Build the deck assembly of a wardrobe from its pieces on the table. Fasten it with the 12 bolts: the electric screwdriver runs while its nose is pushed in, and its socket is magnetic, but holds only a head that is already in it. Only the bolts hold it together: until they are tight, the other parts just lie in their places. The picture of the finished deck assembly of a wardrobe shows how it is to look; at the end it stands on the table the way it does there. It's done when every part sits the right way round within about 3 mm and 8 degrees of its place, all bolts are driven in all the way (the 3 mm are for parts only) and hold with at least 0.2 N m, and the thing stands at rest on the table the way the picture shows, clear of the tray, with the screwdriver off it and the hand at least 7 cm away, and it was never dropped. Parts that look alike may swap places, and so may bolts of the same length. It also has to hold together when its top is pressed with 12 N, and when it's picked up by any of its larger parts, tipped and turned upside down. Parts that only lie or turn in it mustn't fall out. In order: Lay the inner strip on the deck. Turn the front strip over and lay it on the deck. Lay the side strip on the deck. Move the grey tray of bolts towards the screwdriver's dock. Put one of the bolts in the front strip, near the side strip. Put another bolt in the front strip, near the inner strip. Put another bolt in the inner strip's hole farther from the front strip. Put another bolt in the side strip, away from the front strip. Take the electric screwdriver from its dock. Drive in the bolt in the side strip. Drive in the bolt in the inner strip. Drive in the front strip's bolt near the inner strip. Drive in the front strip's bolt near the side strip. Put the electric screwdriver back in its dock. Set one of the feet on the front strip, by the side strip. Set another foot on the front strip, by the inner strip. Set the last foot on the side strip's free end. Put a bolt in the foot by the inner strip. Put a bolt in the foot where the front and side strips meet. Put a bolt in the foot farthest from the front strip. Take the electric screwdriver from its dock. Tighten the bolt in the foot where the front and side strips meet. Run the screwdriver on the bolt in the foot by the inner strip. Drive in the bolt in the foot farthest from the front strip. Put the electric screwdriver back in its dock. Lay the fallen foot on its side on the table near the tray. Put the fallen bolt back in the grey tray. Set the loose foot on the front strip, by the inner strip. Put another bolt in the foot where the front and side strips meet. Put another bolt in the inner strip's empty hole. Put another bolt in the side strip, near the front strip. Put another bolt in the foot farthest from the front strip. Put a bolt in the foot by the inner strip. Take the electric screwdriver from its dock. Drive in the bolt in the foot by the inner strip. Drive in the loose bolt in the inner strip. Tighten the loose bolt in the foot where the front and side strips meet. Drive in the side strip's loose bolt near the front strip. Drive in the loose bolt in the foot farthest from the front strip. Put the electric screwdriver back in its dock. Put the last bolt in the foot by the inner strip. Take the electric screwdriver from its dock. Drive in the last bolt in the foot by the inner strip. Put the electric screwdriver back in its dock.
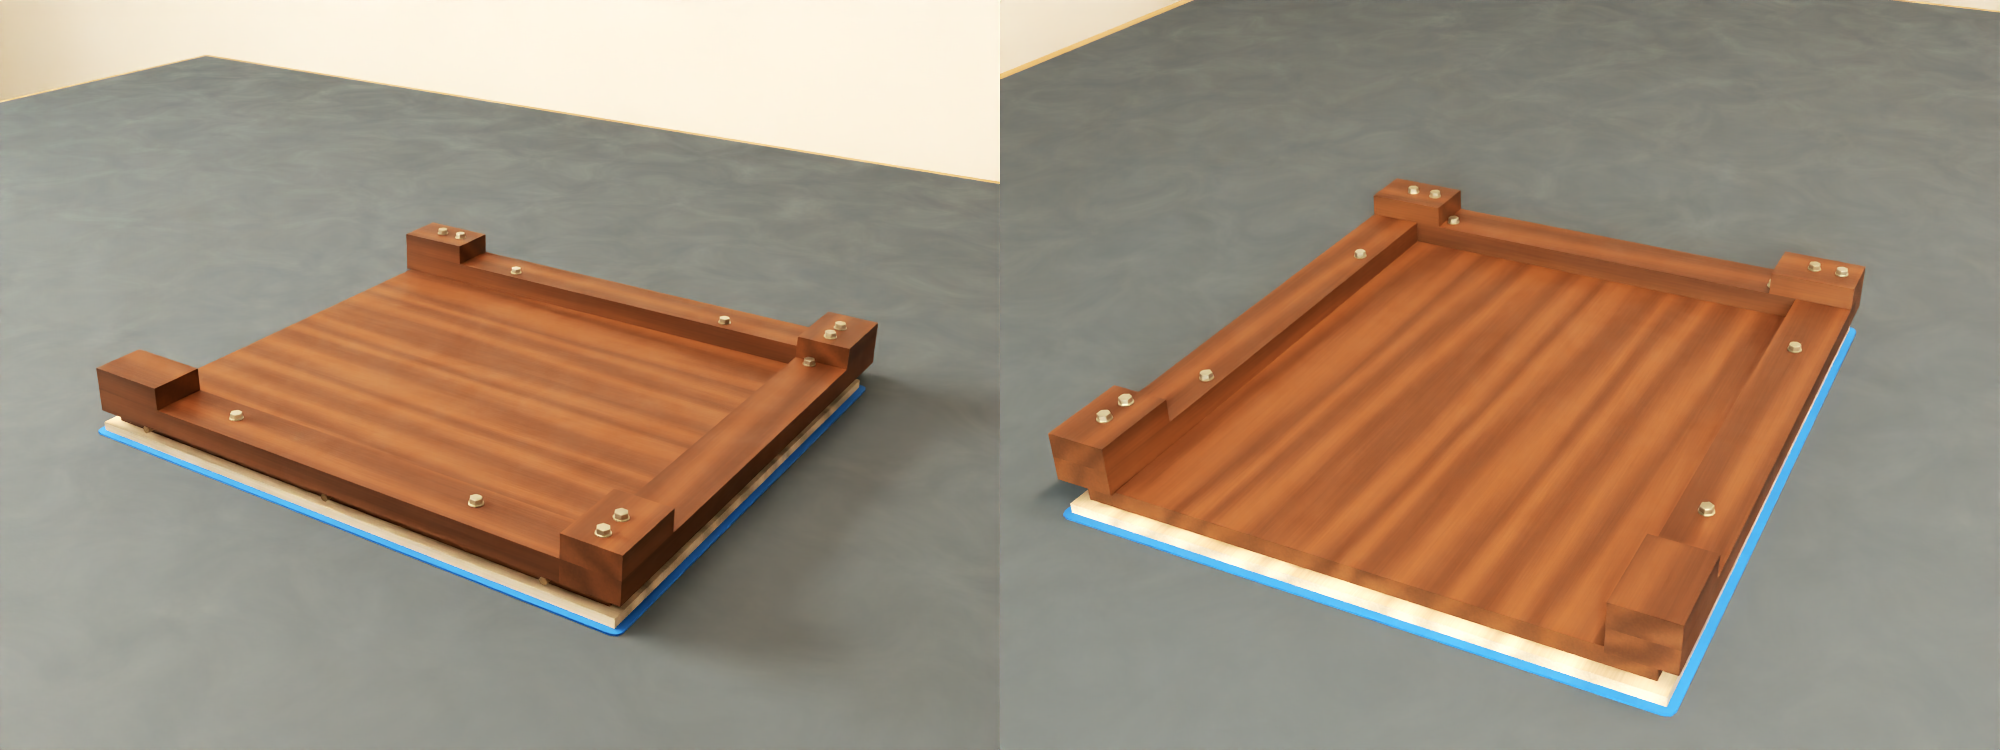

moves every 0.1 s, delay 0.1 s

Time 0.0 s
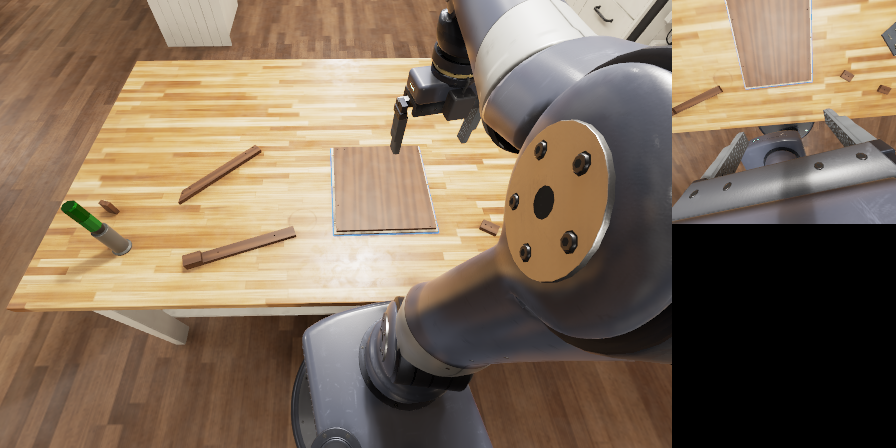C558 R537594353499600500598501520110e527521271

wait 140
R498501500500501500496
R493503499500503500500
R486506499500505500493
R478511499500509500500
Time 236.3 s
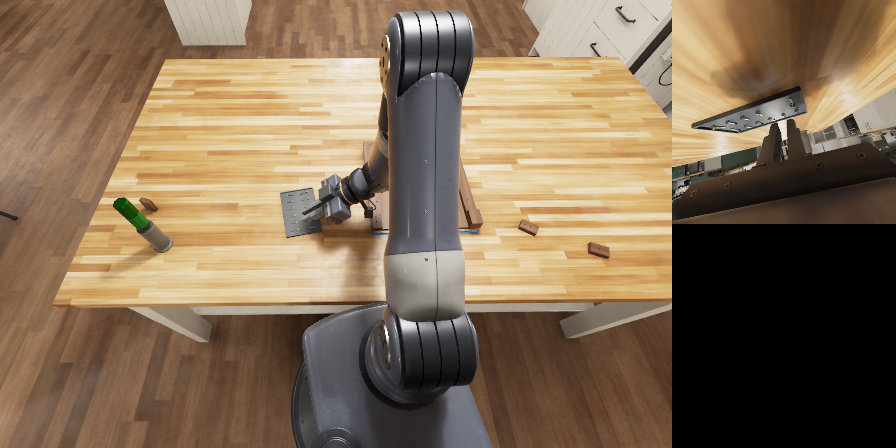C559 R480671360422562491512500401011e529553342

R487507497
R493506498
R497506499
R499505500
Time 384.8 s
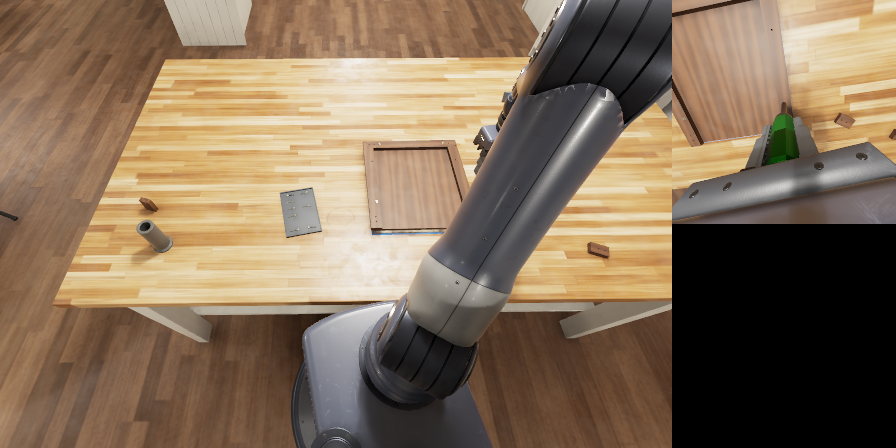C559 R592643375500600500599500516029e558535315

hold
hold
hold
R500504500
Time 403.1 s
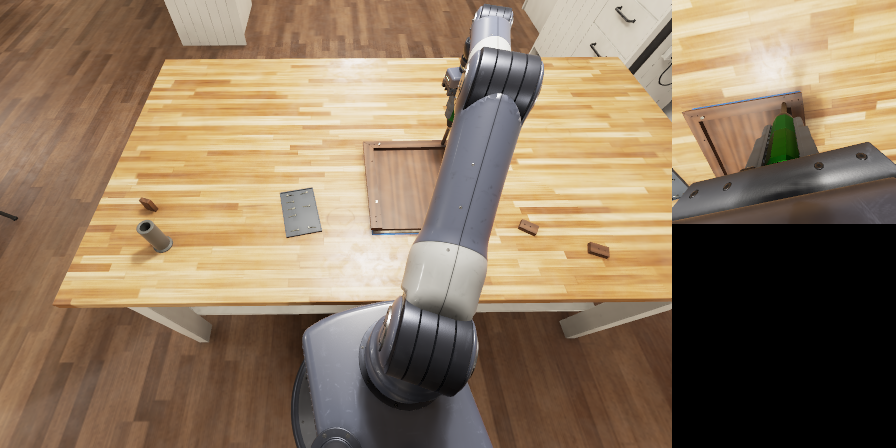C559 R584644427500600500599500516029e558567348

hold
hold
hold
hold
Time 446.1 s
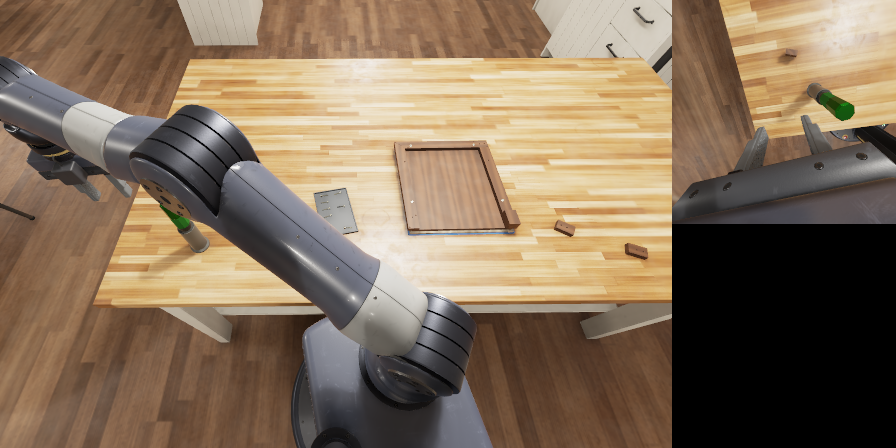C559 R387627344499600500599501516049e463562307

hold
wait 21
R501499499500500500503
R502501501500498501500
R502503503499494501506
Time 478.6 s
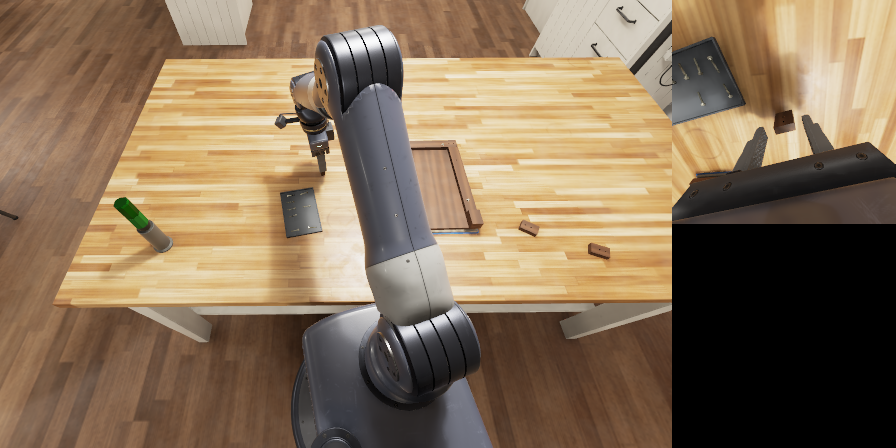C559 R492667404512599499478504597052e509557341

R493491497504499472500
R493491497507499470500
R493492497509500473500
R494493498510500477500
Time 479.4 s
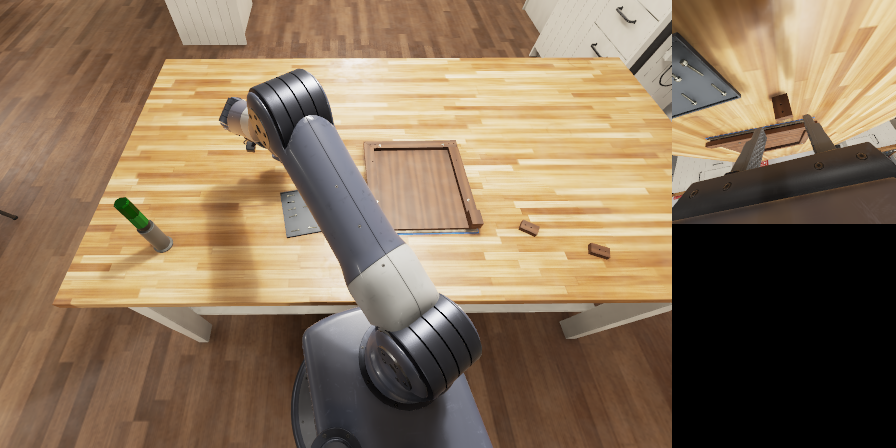C559 R486661403569571515478500598055e486571338

hold
hold
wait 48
R503500499500501500489
R506503500
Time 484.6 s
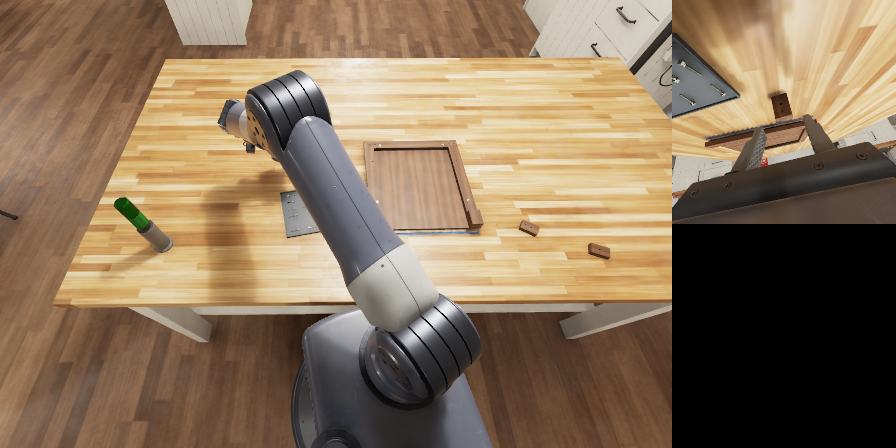C559 R486661403569571515479500598055e486571338

R509507502500501500500
R511510502500502500500
R510513502
R507515501
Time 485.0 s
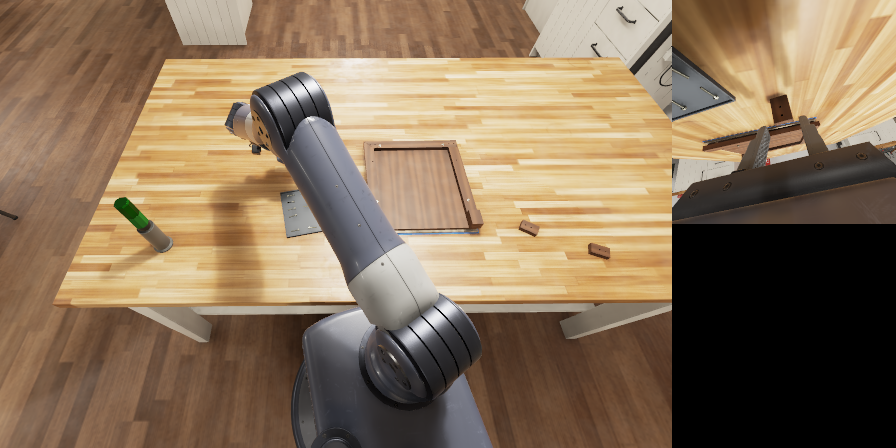C559 R490665404570571514481500598044e487572340

R504516500
R502515499
R501513499
R500508500
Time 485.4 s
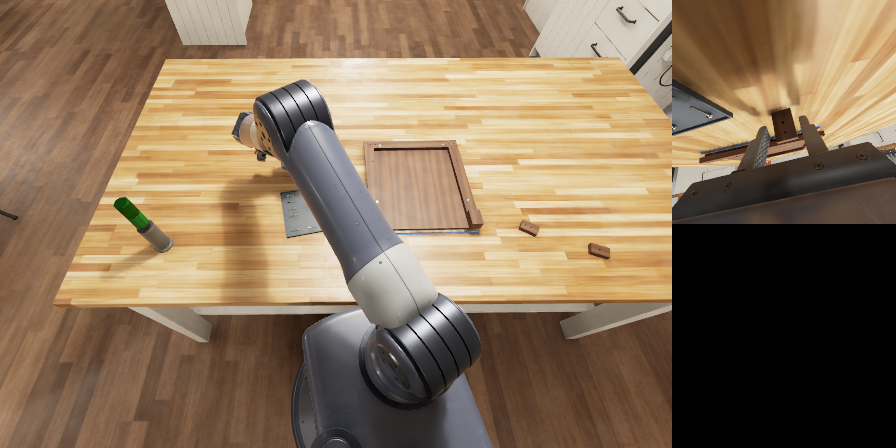C559 R491673404570571513481500598044e487577342

R500504499
R501501499
hold
hold
R501499500500500501474
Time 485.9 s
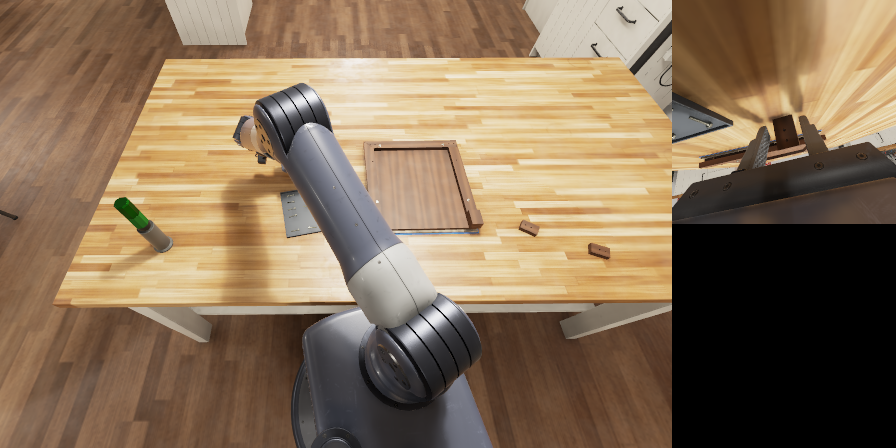C559 R491674404570571514481500598044e486578342

hold
R501499499
hold
hold
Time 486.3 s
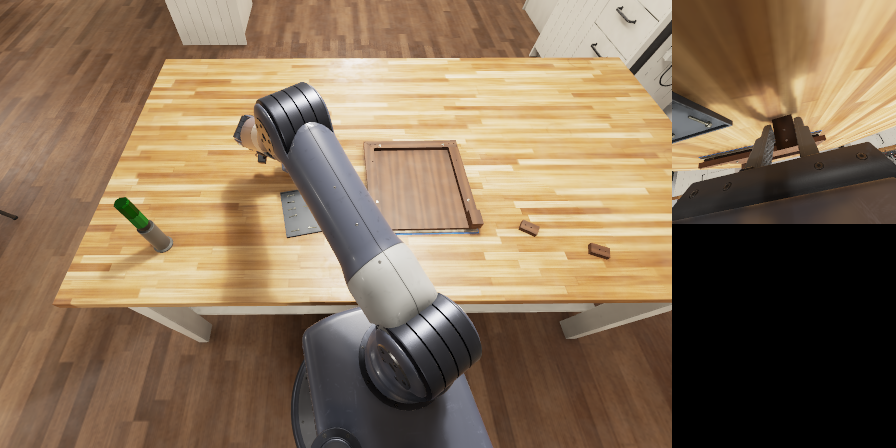C559 R491674404569571514481500598028e487578342

hold
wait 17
R501497500
R501493500
R503487500498501501500
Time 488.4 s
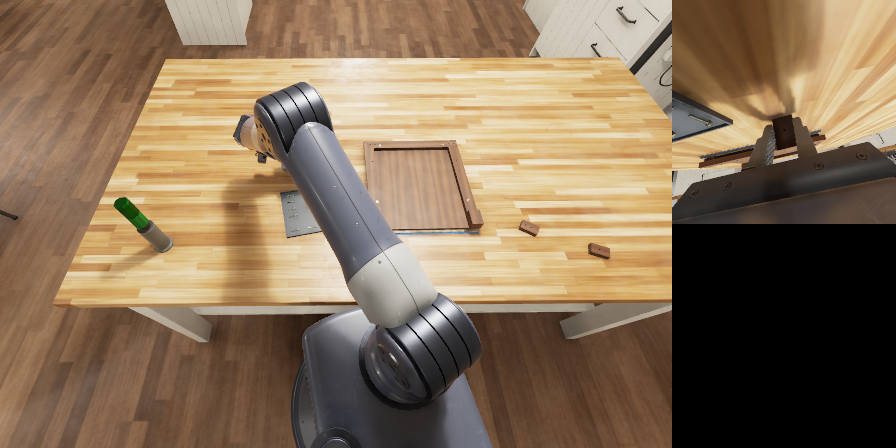C559 R491673404569571514481500598028e487577342

R506483500496503503500
R512478502491506509500
R518475503487508514500
R524477506483510521500
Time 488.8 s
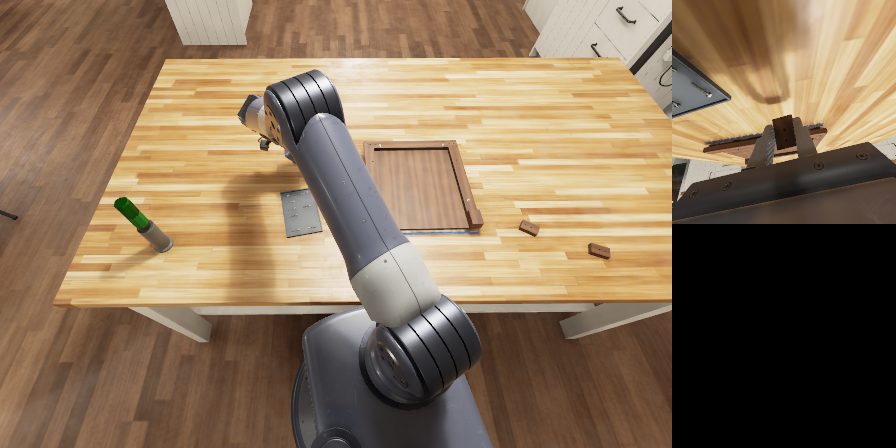C559 R495665405563578502487508599028e491573343

R527484509482512526500
R528491512484512530500
R526497513487510533500
R526500514492509536500
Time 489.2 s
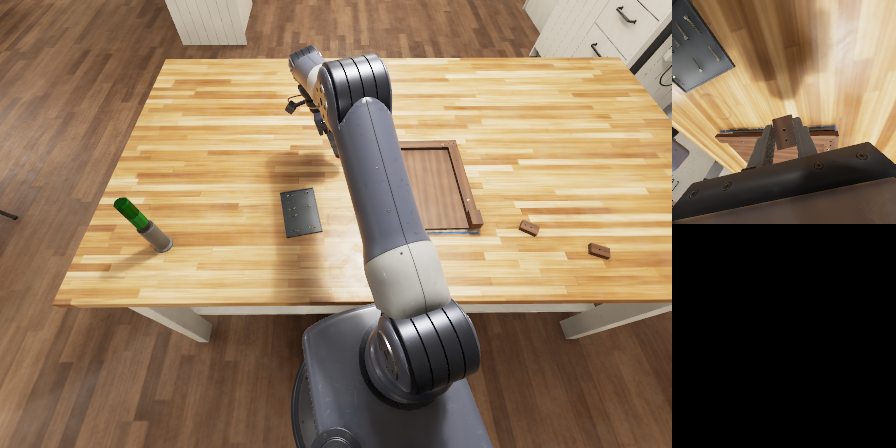C559 R505659410525593473495529595028e509571349

R527502516497509537500
R527502517503509536500
R528502518508509536500
R527502518512509533500
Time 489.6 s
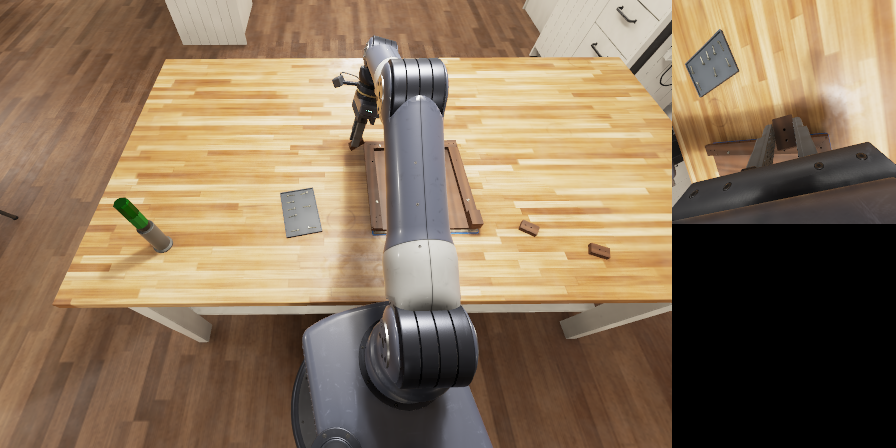C559 R516660417470591472491527596028e531575355

R525501518514508530500
R519503515513507523500
R514507511511506516500
R508511506507504509500
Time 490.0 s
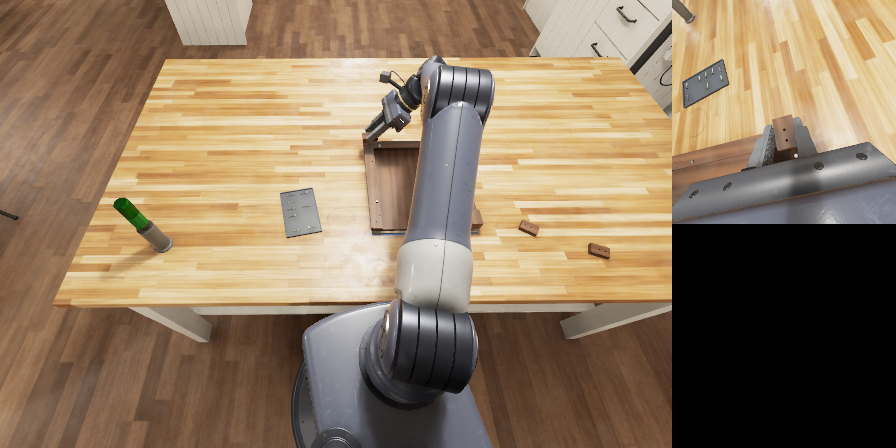C559 R526662425432573495496503600028e551579355

R503512502503502504500
R500510499
R500507499
R500503499
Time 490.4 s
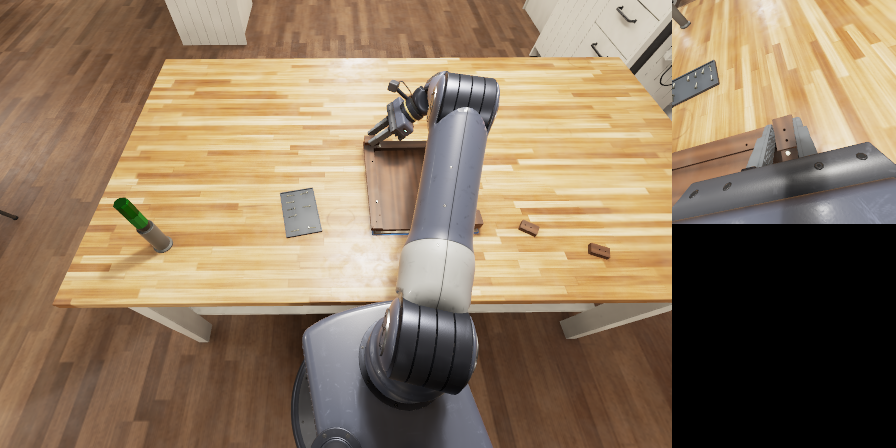C559 R527666426429570498498500600028e553582356

R500501499
hold
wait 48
R500501499
R500502499
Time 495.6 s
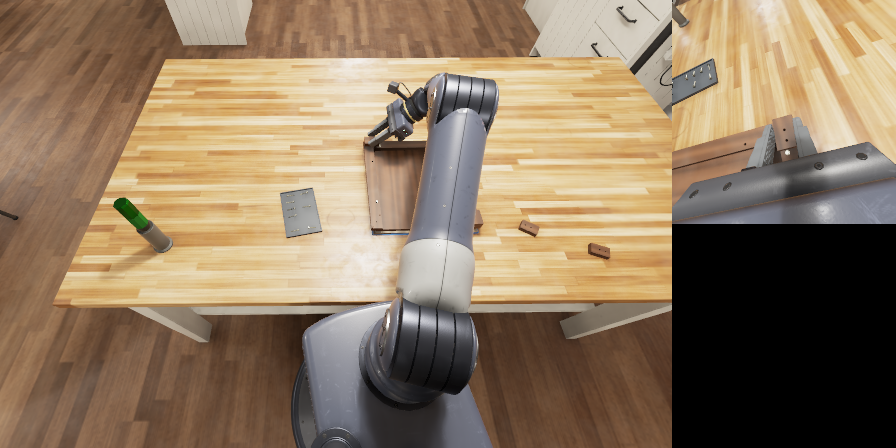C559 R527667426429571498498500600028e553582356

R500503499
R500503499
R500503499
hold
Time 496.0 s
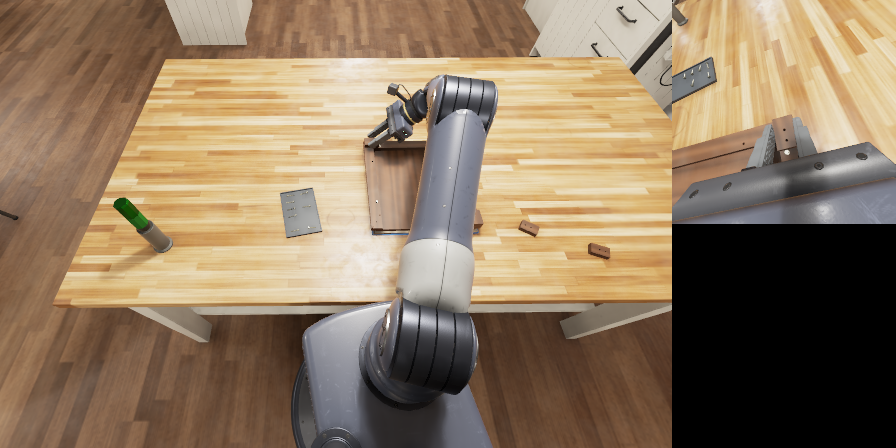C559 R527668426429570498498500600028e553583356

R500503499500500500500
hold
hold
hold
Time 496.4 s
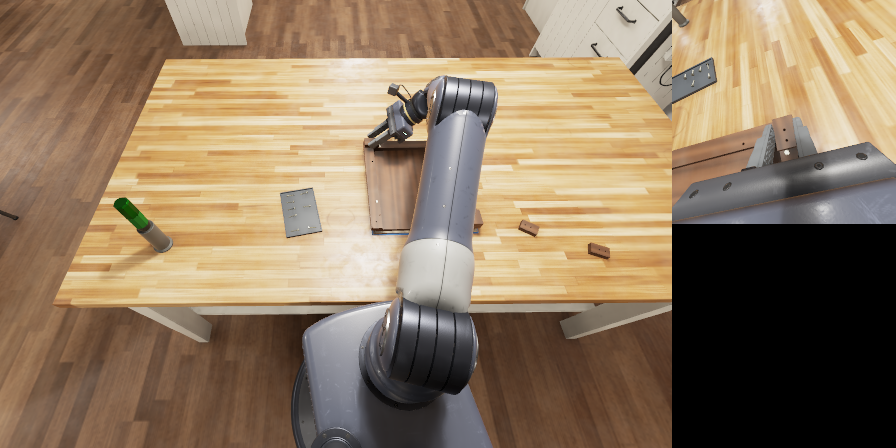C559 R527668426428570498498500600028e553584357

hold
hold
hold
R499504499
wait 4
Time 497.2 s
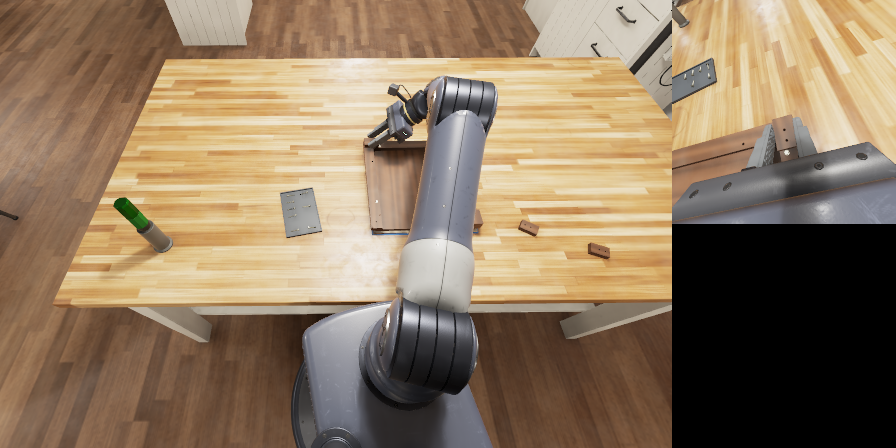C559 R527668426428570498498500600028e553584357

hold
hold
R500504499500499499515
R500500500500500500511
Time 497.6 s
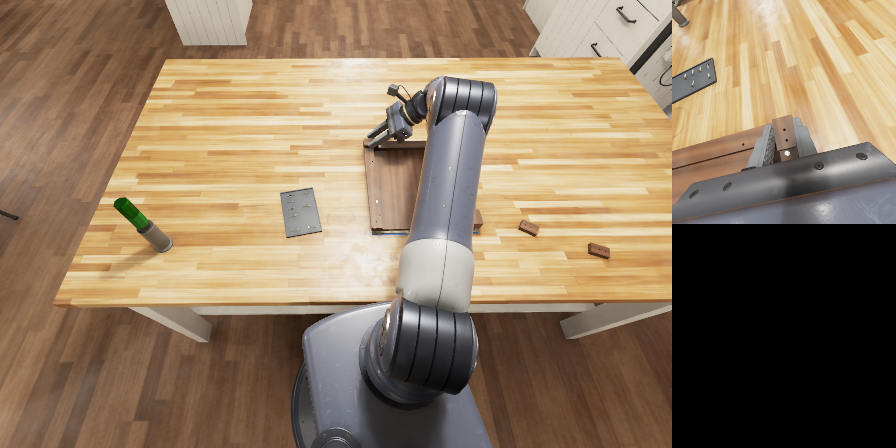C559 R527669426428570498498500600028e553584357

R500497500500500501500
R500495499
hold
R500496499
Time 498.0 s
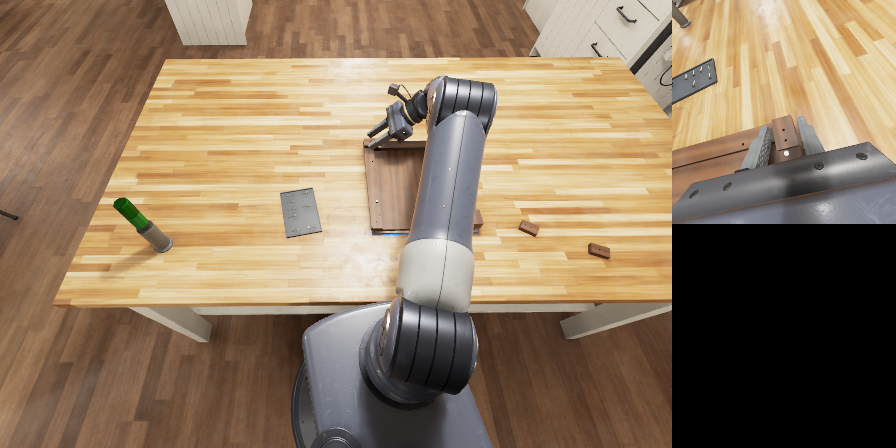C559 R527668426428569498497500600039e553584356

R501493499500500500515
R502489499
R504485500500500500527
R506483501
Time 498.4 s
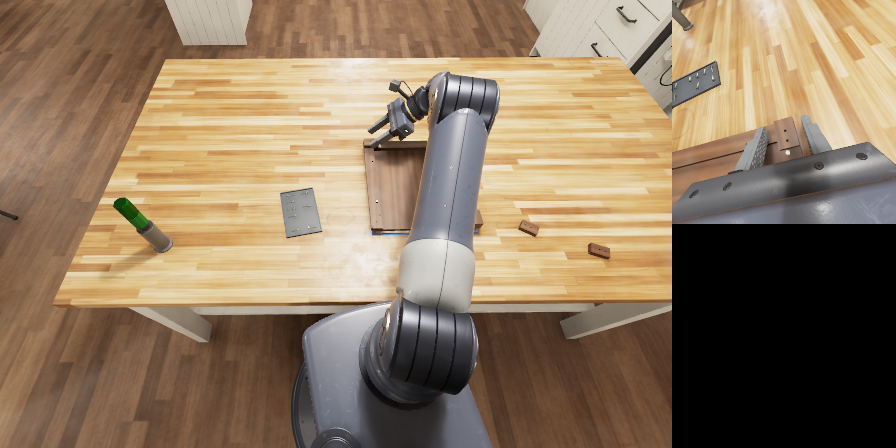C559 R528665426428569498497501600054e553582356

R508483501
R509486500
R510488499
R507492499
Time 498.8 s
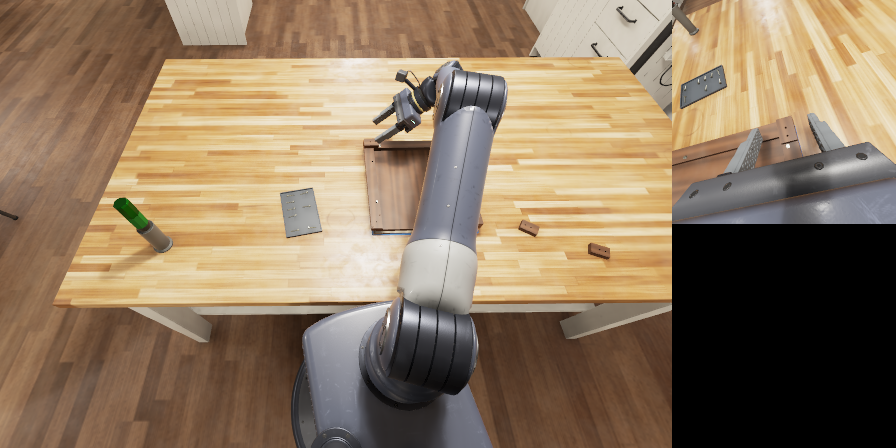C559 R531658427428569498497500600067e554580355

R504495499
hold
hold
R500499499
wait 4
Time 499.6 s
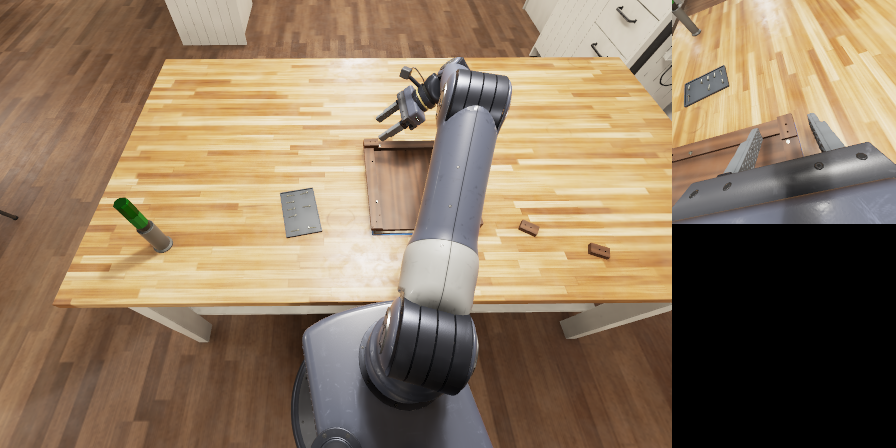C559 R533657427428569498497501600067e555579354

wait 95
R502499498500501500500
R507499494500503499500
R514499489500506499504
R522499482499510498500
R530500476498513498500
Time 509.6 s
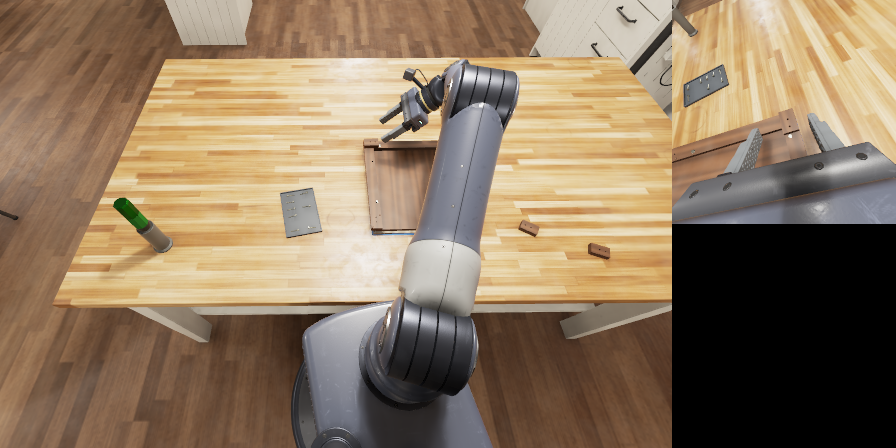C559 R538657424429570502504501600071e558573350

R538502471497516497500
R540503469497517497500
R541501468497518497500
R540501469497518497500
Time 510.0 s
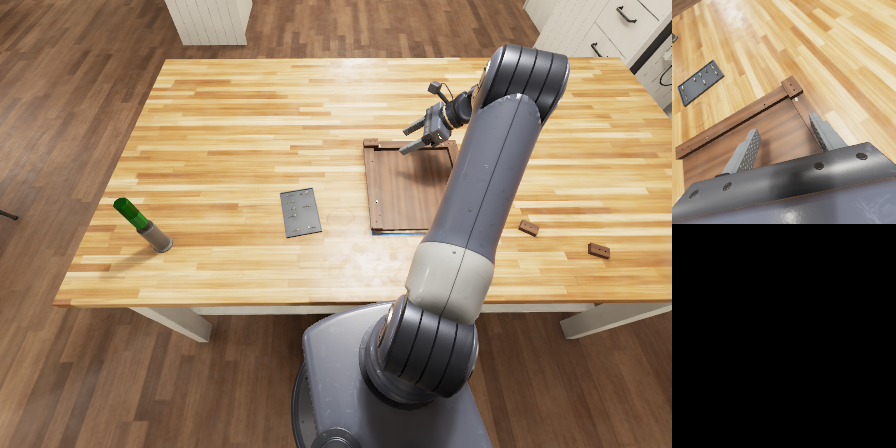C559 R554658411434573517529504596071e566560340

R539503469497518496503
R540504468497518496500
R541503468497518497497
R541503469497518497500
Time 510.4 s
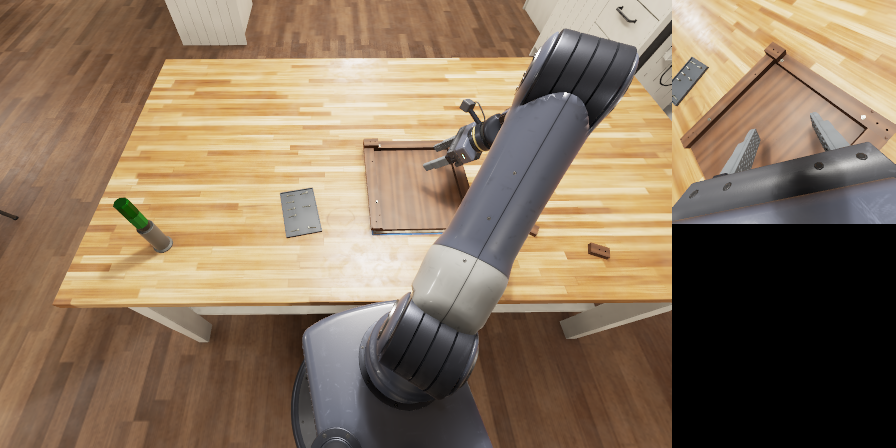C559 R570659400443577529552506585074e571554332

R541503468497518496500
R542502466497518496500
R542501465497518497500
R542501465497518497500
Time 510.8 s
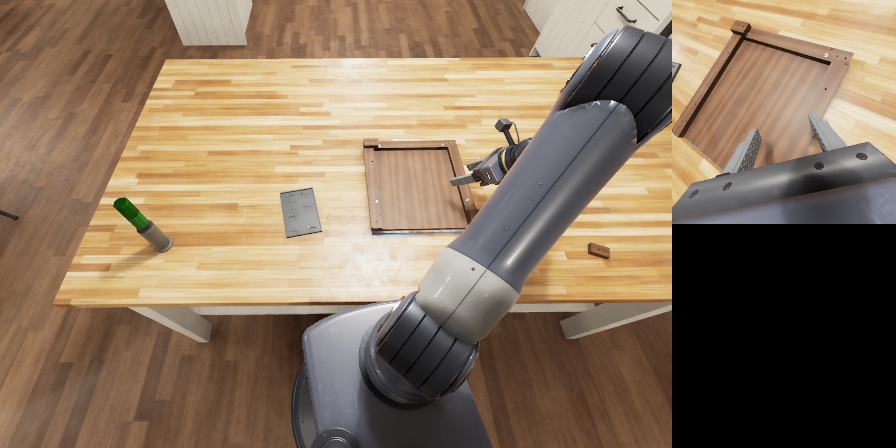C559 R591661384458581541576506565070e579547318

R541501466497518496500
R540501466497518496505
R540500467497518497500
R542500467497519497500
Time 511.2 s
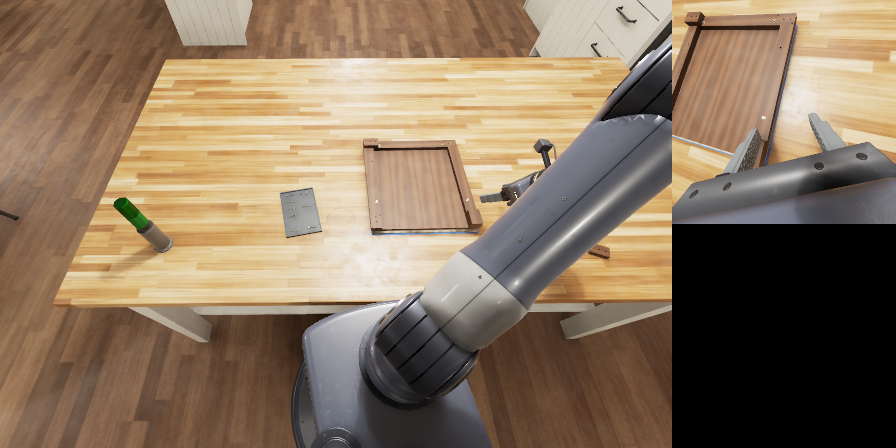C559 R607661371472584547590505544071e582545311

R543500468497519497497
R541501469497517497500
R535503473497515497500
R526503479497512497500
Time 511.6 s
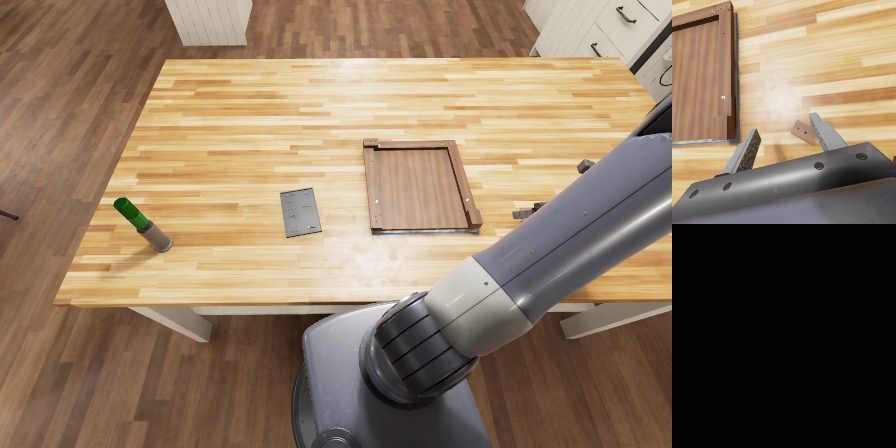C559 R625661357489587549598502518072e586544302

R517502485498508498500
R510501491499505499500
R503500497
hold
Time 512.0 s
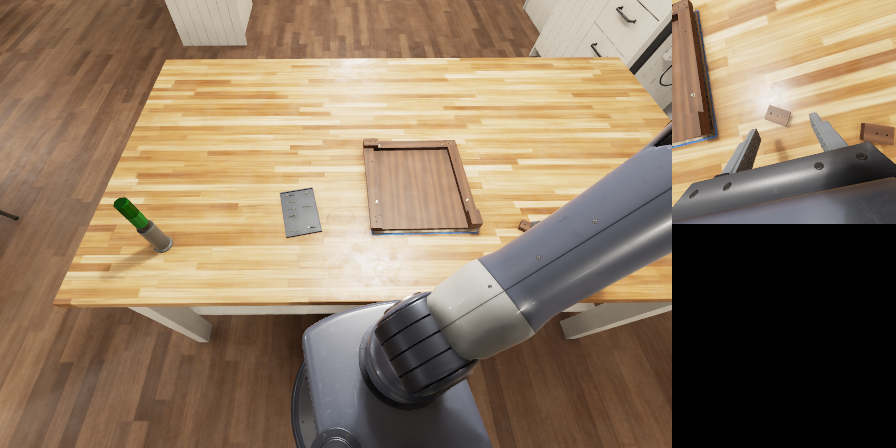C559 R634663350498588547600500504072e588544299

hold
hold
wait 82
R499500500499498499493
R498501501497494498500
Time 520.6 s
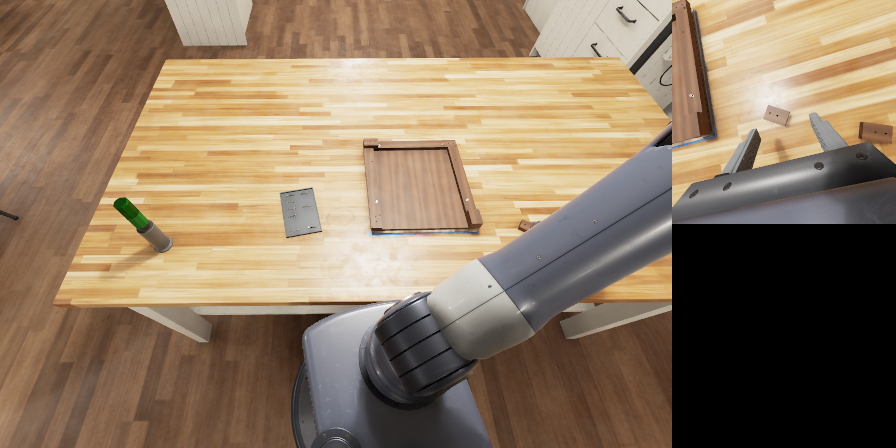C559 R634663350498588547600500504072e588544299

R496502503494487496487
R495504505490478494500
R494506507488473493493
R494507507486469492500
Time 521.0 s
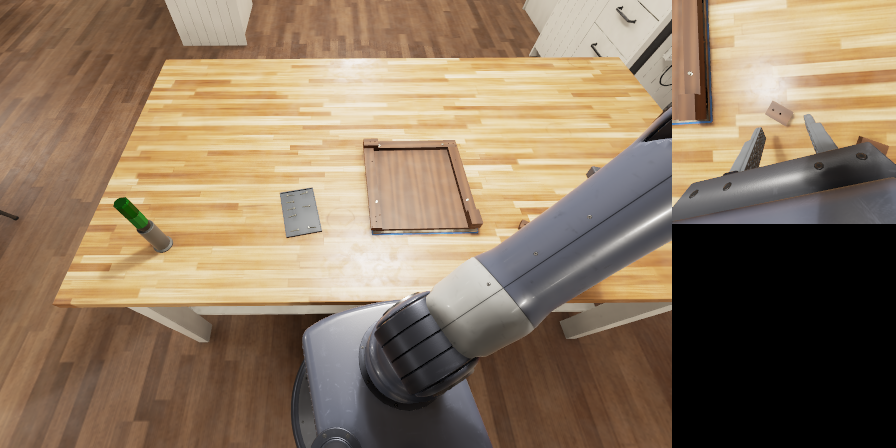C559 R632665352493594533594494535050e588546304

R495506506485468491493
R496505506485468491500
R496506506487471492500
R497507505489476493500
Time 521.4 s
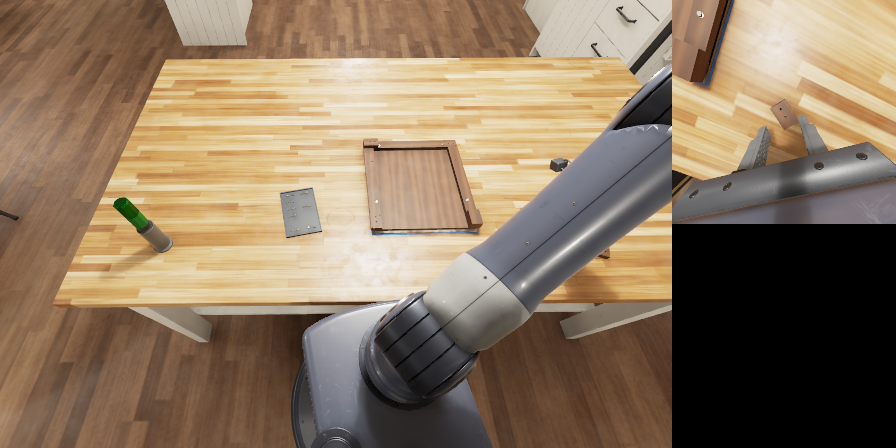C559 R630667354495599511570495571043e586548311

R498510503492483495500
R499512501495491498500
R499513500498497499500
R499513500
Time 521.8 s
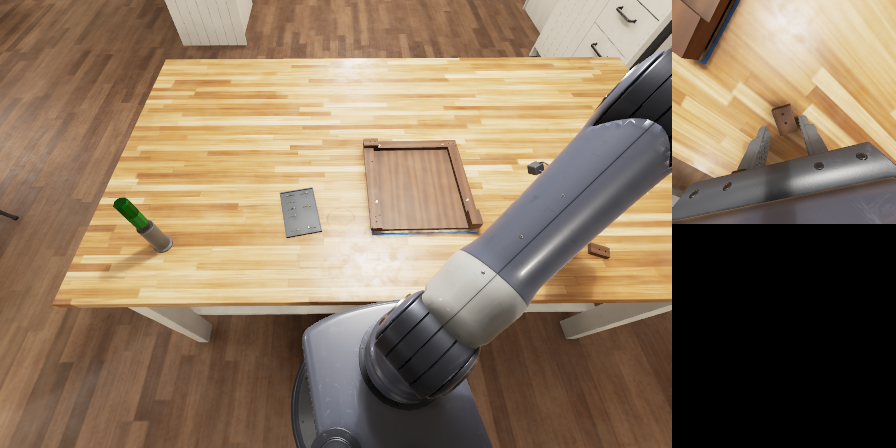C559 R630672355500600500552500585043e585551317

R499511500
R498509500
R498505500
hold
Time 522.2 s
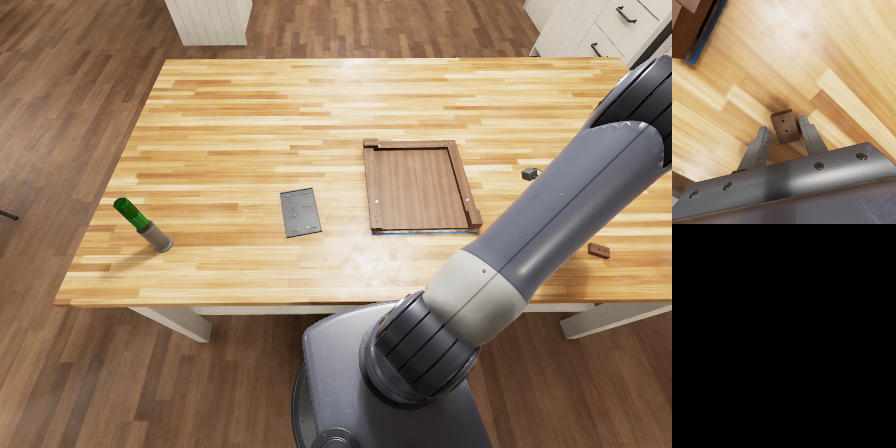C559 R629677355500600500552500585043e587554319

R500500500500500500474
hold
hold
R499499499
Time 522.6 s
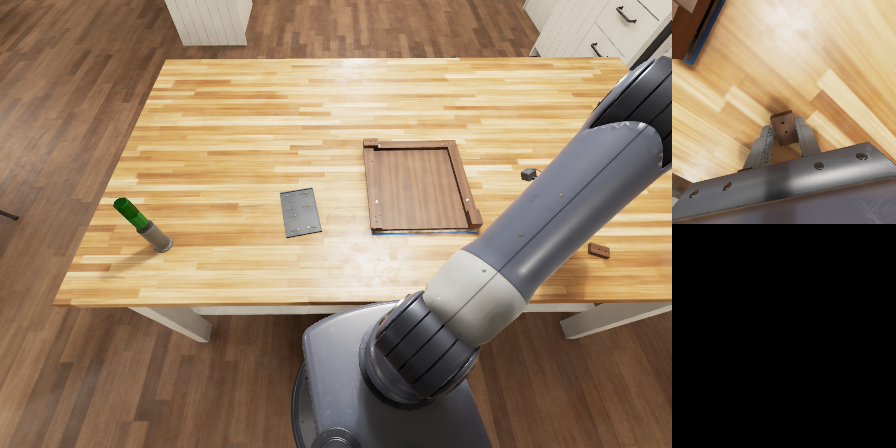C559 R630677356500600500552500585029e587555319

hold
hold
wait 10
R500496500
R499492501
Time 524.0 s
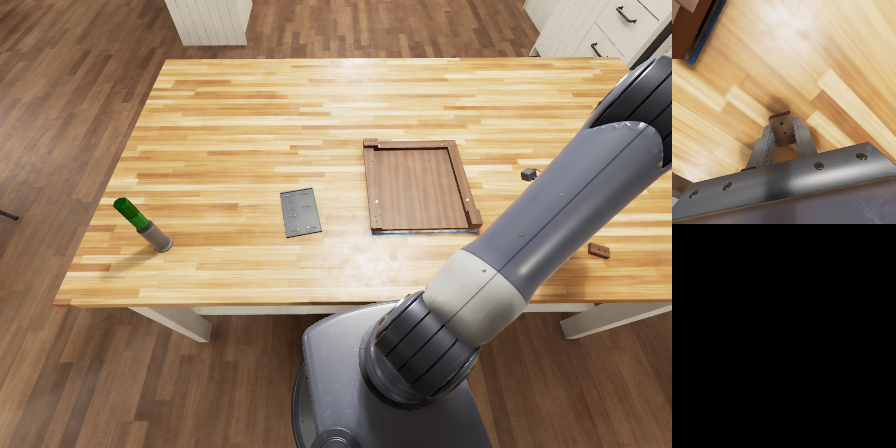C559 R629676356500600500552500585028e587554319

R498487503500503500500
R495483506500507500500
R492481514500514500500
R489480522500522500500
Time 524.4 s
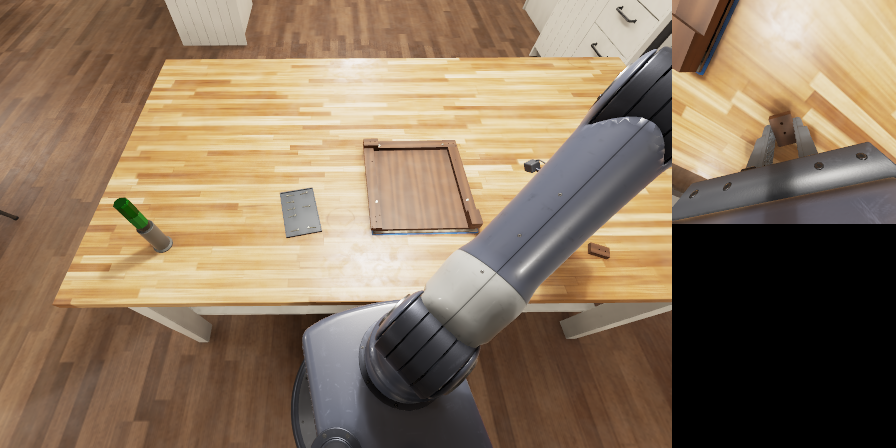C559 R628671358500600500559500581028e585552318

R484483529501529500500
R480487533501534500500
R479492535500536500500
R479496535500537500500
